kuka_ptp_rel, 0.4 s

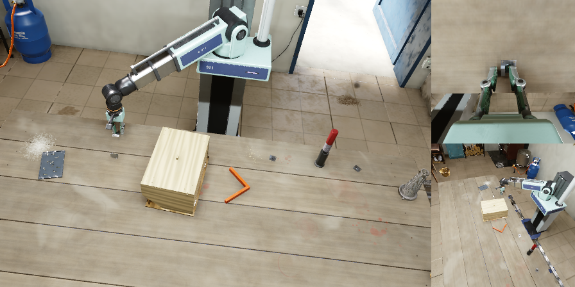R joints 52 73 78 78 1 -73 -53, 419 -463 22, 1 0 -100, 3 -100 0, 24. Torso joints 695. Base. Camera 1575 2 1339, -66 0 -75, -9 99 8

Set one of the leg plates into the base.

PTP_REL {A1 -0.18, A2 -0.02, A3 -0.3, A4 -0.3, A5 -0.47, A6 0.23, A7 0.33}
GRIP(0.4)
